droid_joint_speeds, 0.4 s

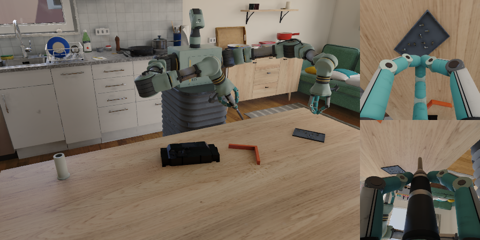R joints 88 35 -73 113 -103 83 72, 441 -4 196, -1 58 -81, -96 23 17, 23, tips 0 -20 145, 18 11 146, -15 9 145. L joints 111 49 -119 72 -101 95 9, 571 409 131, 3 -2 -100, 95 32 2, 0, tips 0 8 145, 6 -3 144, -6 -3 144. Torso joints 257. Base. Camera 1375 -708 625, -83 38 -41, 42 91 -1

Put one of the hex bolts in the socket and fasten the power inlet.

[0.00, 0.00, 0.00, 0.00, 0.00, 0.00, 0.00, 0.94, 0.000, 0.000, 0.000, 0.000, 0.000, 0.000, 0.000, 0.000, 0.000, -0.18, 0.17, 0.10, 0.14, 0.05, -0.41, -1.09, 1.00, 0.000, 0.000, 0.000, 0.000, 0.000, 0.000, 0.000, 0.000, 0.000, 0.000, 0.000, 0.000, 0.000]
